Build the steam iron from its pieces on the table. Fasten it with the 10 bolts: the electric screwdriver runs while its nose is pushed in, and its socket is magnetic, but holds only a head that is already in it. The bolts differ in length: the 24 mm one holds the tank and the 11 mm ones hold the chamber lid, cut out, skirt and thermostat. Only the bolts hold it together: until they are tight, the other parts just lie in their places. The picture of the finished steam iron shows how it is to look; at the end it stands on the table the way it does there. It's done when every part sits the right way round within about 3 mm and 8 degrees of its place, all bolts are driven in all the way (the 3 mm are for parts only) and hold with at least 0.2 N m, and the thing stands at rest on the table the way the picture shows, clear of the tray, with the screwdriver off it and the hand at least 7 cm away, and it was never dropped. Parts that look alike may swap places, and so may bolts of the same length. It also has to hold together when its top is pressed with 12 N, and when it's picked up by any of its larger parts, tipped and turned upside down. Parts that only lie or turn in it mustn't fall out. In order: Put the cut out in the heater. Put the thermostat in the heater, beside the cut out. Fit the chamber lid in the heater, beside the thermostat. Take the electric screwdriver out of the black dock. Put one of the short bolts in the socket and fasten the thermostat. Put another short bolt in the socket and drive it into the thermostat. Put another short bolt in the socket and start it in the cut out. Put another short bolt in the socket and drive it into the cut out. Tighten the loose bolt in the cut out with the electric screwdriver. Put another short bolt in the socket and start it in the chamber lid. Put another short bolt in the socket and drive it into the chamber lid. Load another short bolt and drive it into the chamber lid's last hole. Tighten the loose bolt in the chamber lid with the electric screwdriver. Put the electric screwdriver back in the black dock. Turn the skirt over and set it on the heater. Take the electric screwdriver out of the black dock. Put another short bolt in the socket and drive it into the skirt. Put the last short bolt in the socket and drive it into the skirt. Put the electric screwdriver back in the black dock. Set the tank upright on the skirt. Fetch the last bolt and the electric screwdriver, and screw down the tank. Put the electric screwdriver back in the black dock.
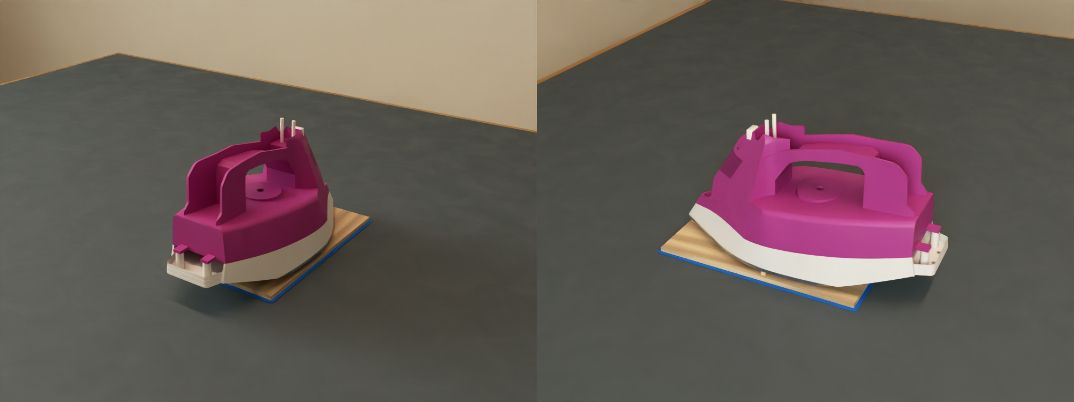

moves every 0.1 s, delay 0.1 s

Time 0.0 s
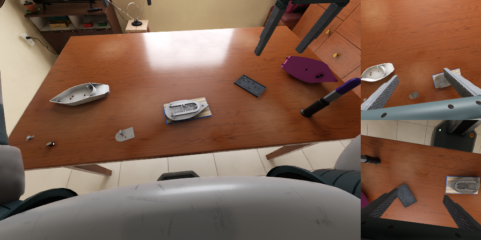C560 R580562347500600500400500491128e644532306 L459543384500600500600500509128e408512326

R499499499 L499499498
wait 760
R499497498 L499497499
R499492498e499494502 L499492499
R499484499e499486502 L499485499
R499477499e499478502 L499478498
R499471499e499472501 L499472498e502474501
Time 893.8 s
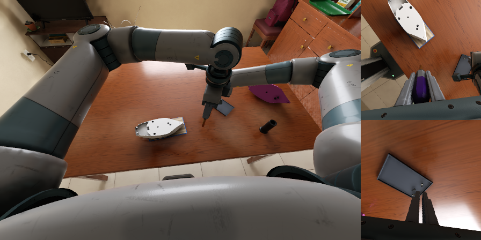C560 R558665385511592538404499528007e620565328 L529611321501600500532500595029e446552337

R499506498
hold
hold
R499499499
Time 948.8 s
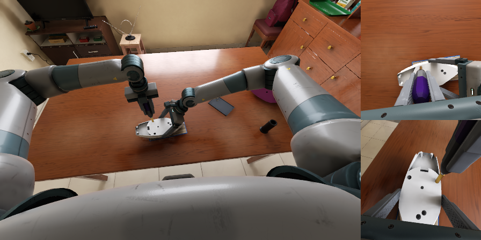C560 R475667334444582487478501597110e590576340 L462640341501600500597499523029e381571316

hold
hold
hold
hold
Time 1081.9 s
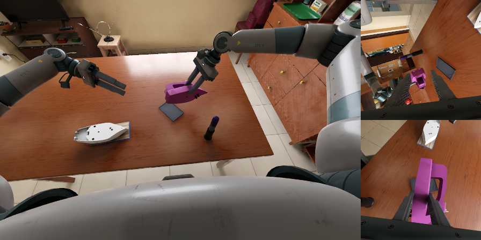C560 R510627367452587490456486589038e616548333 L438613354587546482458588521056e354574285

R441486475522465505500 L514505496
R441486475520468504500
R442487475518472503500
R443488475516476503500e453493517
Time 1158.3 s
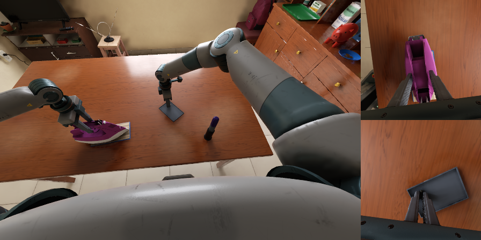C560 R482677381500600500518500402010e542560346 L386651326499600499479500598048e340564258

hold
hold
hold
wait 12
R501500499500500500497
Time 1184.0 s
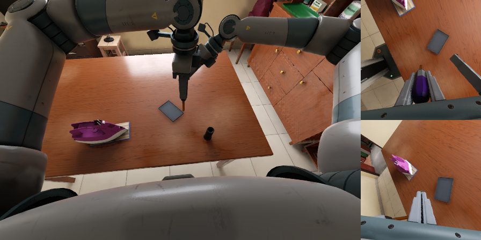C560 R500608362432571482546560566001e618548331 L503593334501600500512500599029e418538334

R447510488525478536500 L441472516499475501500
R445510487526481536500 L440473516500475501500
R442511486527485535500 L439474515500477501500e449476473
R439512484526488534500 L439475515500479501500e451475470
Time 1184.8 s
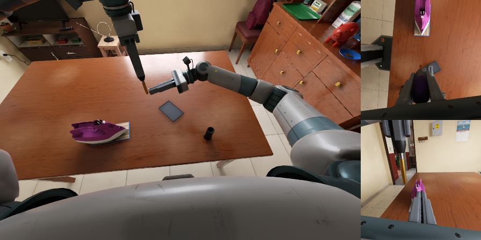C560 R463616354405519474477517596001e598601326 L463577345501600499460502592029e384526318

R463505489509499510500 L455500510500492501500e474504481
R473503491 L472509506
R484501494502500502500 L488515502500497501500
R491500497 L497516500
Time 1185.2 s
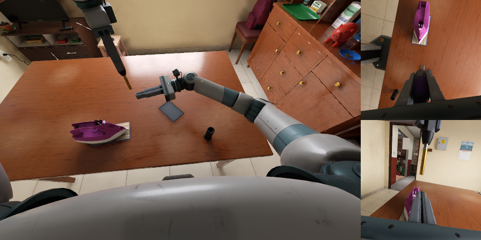C560 R449619351404509473473501596001e586612322 L447577349501600499451502587029e374527310

R497500499 L501512499
L501508499
R500499498
hold
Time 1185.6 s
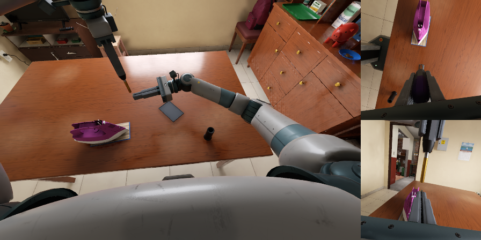C560 R446619350404508474474500596001e583613323 L446582350500600499450502587029e372530310

hold
hold
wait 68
L502501500
L503505501
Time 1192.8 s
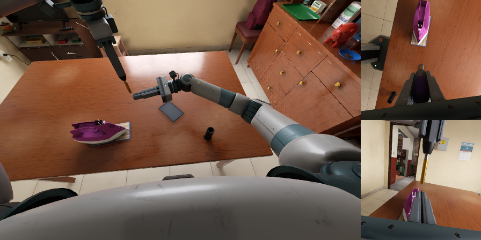C560 R446619350404508474473500596001e583613323 L445582350501600499450502587029e372530310

L503508501
L503508501
L502505500
L502503499501500500500
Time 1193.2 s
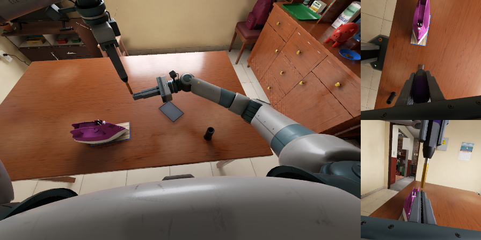C560 R446619350404508474473500596001e583613323 L446585350501600498450502587029e373532310

hold
hold
hold
hold
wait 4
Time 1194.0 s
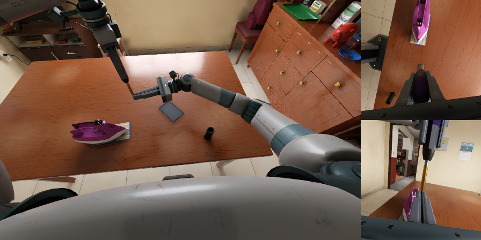C560 R446619350404508474473500596001e583613323 L446586350501600499450501587029e373532310

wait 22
L501499499
L500500498500499500500
L500501498500494500500
L500500498500488500500
L501499499500480500500
R501498499 L501499499500474500500
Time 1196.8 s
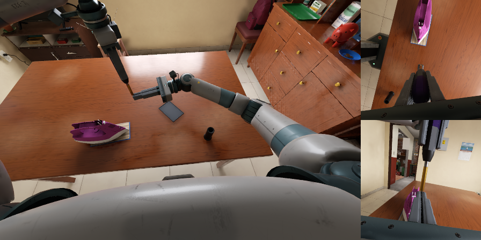C560 R446619350404509474473500596001e583613323 L446587350501600499446501584029e372533310

L501499499500470501500
L501499499500469501500
L501499499500469501500e502495500
Re499499502 L501499499499469500500
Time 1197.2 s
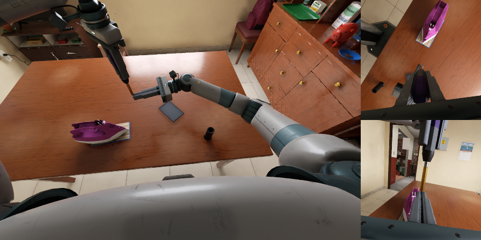C560 R446619350404509474473500596001e583613323 L446587350501600499422501562029e372532310

L501498498499469500500
L501497498500469501500
L501498498500469501500
L500498498500469501500
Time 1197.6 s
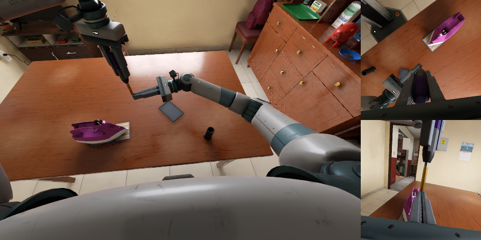C560 R446618350404508473473500596001e584612323 L446587350501600498405501530029e372530310

L500498499499468500500
L500498499499470500500
L501499498499476501500
L501499498499484501500
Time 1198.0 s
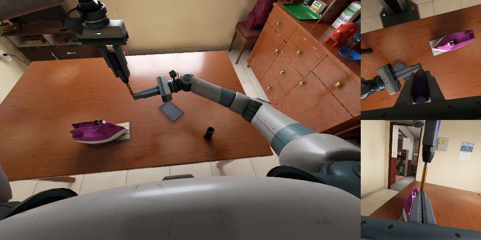C560 R446619350404508473473500596001e583612323 L446587351501600498400501494029e372529309

L501500498500497501500
L501499498500507500500
L501499498500515500500
L501499499499517500500
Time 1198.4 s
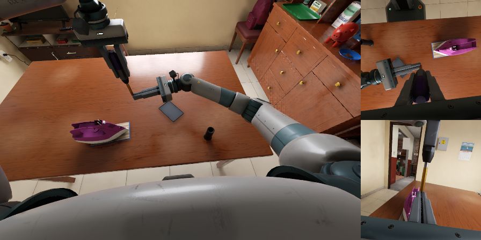C560 R446619350404509473473500596001e583612323 L446587350501600498401501484029e372529309

L501499499499513500500
hold
hold
hold
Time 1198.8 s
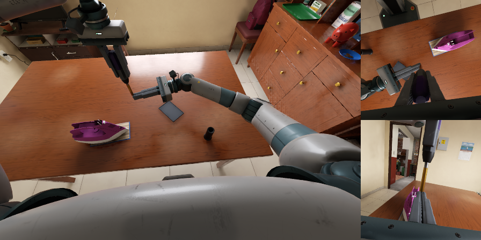C560 R446619350404509474473500596001e584612323 L446587351501600498400501500029e372529310

hold
hold
hold
hold
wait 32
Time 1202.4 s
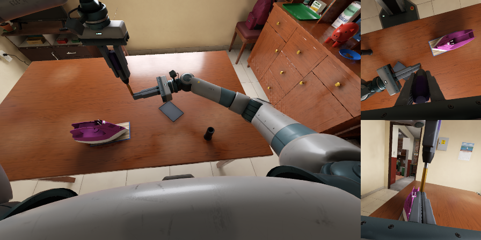C560 R446619350404509473473500596001e583612323 L446587351501600498400501500029e372529310

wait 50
R501499499500500500514
R501499499500500500509
hold
hold
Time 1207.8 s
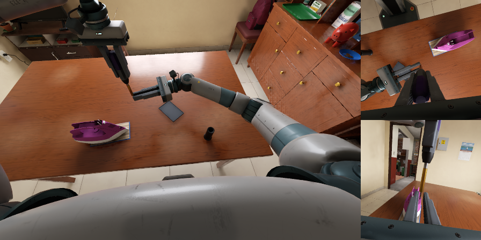C560 R446619350404509473473500596009e584612323 L446587350501600498400501500029e373530310

R502500499 L501496499
R508502500498501500500 L501488499
R515506501494501498500 L499479498
R518511499482503493500 L492475493501499500500
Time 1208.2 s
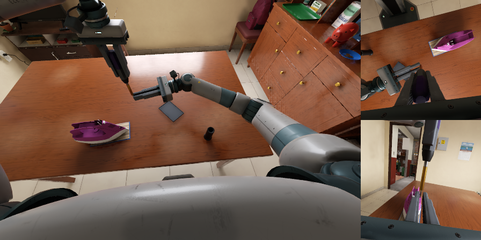C560 R447619350404508474474501597009e584612323 L446586350501600498400501500029e373529310

R517516496470505488500 L483480488501498500500e486490485
R509518490460507484500 L472501481500496500500
R501519487457508482500 L464524478500495500500
R495517485455509482500 L461542476500493500500
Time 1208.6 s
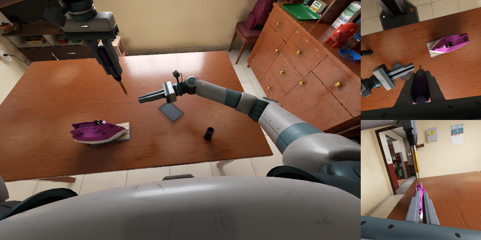C560 R451625349404513476482537591009e589610323 L440582347501600498400501497029e368527305

R494516486455509482491e502475517 L461550477500492500500
R494513487455510483500 L464552477499491500500
R495512489456511483500 L467554478499491500500
R495511489456513483500 L470555480499492500500e477528471
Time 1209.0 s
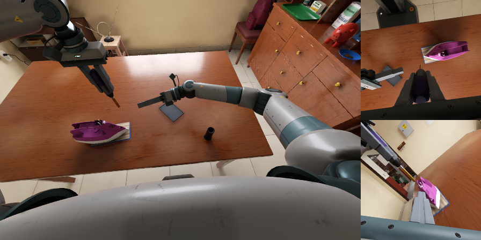C560 R450630345405520478502580560000e592602328 L427599340501600498401501488029e357536295

R495510490456513483500 L473556481500493501500
R494509490456514484500 L479553484500495501500
R495509491456515484500 L486547488500496501500
R496508492457516485500 L493536493
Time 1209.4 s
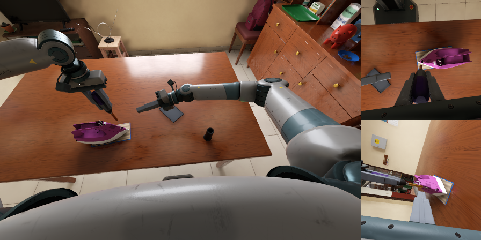C560 R447636342406527480525596511000e590594333 L418621334501600498402501480029e350547285

R496508493457516485500 L498525497
R496508492457517485500 L500515498
R495507492457518485500 L501508498
R496507492457519485500
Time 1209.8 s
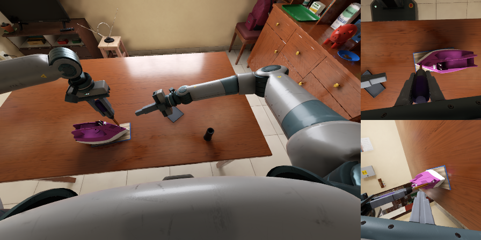C560 R445639339407533483538583458000e586585338 L416630333501600498402500479029e349553283

R496507492458519486500
R496507493458520486500
R496507493458521487500
R496506493458522487500
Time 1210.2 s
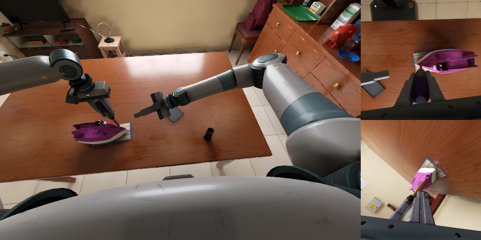C560 R443642337410540485533544417000e581576342 L417631333501600498402500479029e349553283

R496507493459523487500
R496506493459523487500
R496507493460524488500
R496506494460525489500
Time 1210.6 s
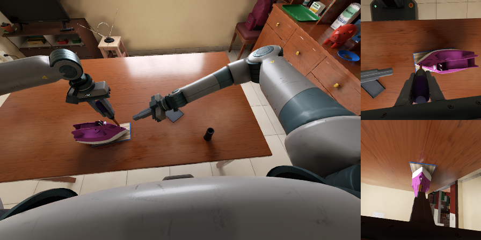C560 R442644335412547488511495401000e575571344 L417631333501600498402500479029e349553283

R496507493460525489500
R496506493461526489500
R496506493461527489500
R495506492462528490500
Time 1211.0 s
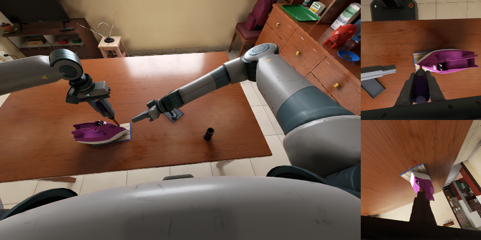C560 R440647334416553490479451415000e572570345 L417631333501600498402500479029e349553283

R495507492462528490500
R496508493462529491500
R495507493463530491500
R495507493463531491500
